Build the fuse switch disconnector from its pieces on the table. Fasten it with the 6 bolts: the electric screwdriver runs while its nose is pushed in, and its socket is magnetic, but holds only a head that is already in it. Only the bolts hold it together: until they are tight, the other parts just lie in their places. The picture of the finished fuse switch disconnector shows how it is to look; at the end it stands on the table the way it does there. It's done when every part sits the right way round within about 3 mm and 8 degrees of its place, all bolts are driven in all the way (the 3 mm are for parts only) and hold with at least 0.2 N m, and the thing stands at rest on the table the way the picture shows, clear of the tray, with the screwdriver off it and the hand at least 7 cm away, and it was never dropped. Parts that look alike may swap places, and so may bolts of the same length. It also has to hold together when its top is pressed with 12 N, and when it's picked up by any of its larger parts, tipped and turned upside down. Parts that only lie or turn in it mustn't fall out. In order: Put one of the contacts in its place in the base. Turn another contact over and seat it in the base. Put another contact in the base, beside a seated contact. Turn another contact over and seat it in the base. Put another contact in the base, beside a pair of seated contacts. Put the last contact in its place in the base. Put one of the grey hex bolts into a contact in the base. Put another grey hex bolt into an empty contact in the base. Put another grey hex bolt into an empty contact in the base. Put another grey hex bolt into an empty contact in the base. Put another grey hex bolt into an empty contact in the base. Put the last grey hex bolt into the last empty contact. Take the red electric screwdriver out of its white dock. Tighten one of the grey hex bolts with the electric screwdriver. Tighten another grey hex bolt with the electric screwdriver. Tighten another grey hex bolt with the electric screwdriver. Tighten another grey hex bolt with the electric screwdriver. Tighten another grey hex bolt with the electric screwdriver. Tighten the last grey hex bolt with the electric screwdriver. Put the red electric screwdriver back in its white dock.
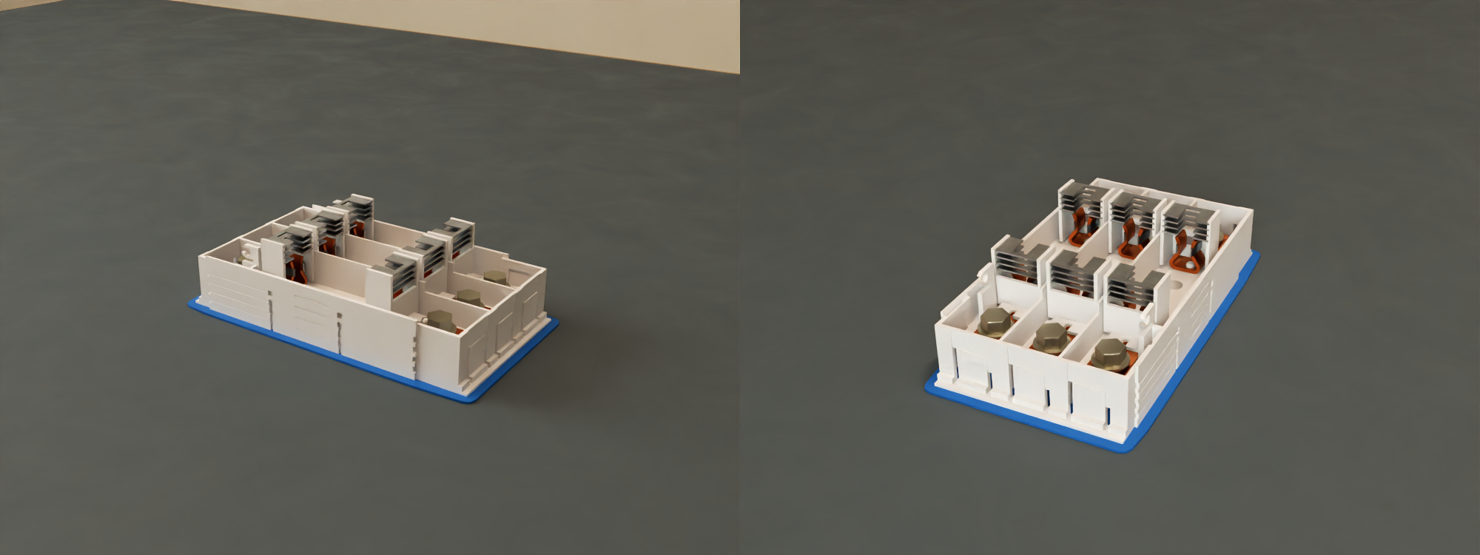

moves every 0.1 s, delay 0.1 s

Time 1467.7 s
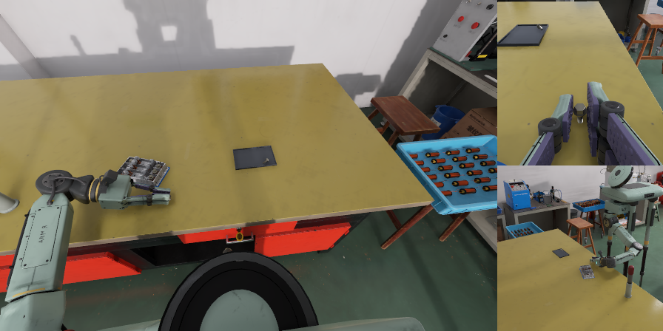C551 R434626327593535511511501401014e412611237

R500503500
R500502500
R500500500
hold
hold
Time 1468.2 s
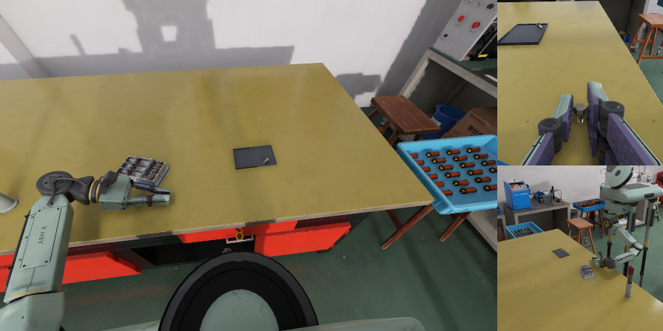C551 R434626327593535511512502401014e411610237

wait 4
R500500500500500500514
R500500500500500500508
hold
hold
